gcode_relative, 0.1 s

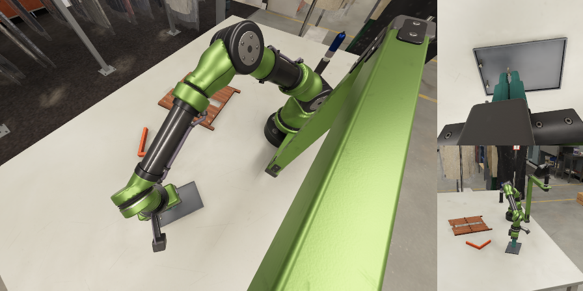R 173 494 39, 4 -2 -100, -42 -91 0, 6. Camera 19 448 528, 28 -38 -88, -80 -59 0

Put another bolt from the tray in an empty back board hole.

G91 G1 X5.1 Y-22.4 Z3.5 A0.0 B0.0 C0.0 S0.0
